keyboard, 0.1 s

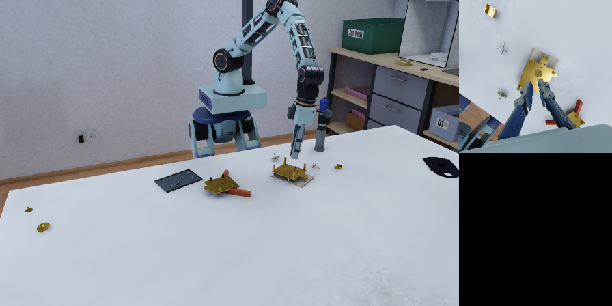R 230 564 1188, -12 99 1, -1 1 -100, 15. Base. Camera 663, 0 43 90, 100 1 0

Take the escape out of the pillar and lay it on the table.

> d1 f3 s2 k1 e2
